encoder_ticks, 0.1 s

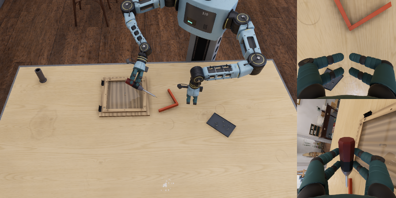R joints 76 48 -99 108 8 -47 -120, 621 -127 908, 86 21 -46, -30 -50 -81, 25, tips 18 -20 131, 19 21 130, -19 21 130, -19 -20 130. L joints 78 46 -87 97 81 -85 79, 492 192 853, 0 -1 -100, -89 -46 0, 9, tips 19 13 109, 19 -13 109, -19 -13 109, -19 13 109. Torso joints 660. Base. Camera 1314 446 1995, -49 -33 -81, -57 82 1
2916,2592,924,3273,2142,1518,687,25,18,-20,131,19,21,130,-19,21,130,-19,-20,130,2932,2568,1057,3151,2966,1084,2946,9,19,13,109,19,-13,109,-19,-13,109,-19,13,109,660,0,0,2048

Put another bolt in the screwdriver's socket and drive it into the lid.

2965,2565,895,3211,2146,1532,585,10,19,4,121,20,-17,107,-18,-18,107,-18,17,110,2914,2619,1061,3161,2959,1094,3007,10,19,13,109,19,-13,109,-19,-13,109,-19,12,109,660,0,0,2048
